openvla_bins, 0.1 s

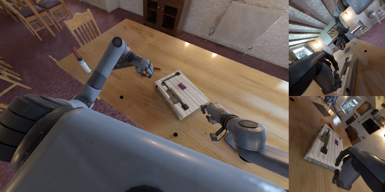R 336 103 535, 20 37 91, -18 -89 41, 1, tips 17 34 107, 25 59 109, 6 44 75, -13 40 67. L 23 -117 595, 40 56 72, -81 -14 57, 1, tips 17 -33 108, 25 -58 109, 6 -44 75, -13 -40 67. Base. Head 21 62. Camera 648, 0 -47 -88

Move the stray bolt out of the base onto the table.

128 128 128 128 128 128 2 128 128 128 128 128 128 128 128 128 128 128 128 143 135 129 136 131 140 3 128 128 128 128 128 128 128 128 128 128 128 128 128 128 128 128 128
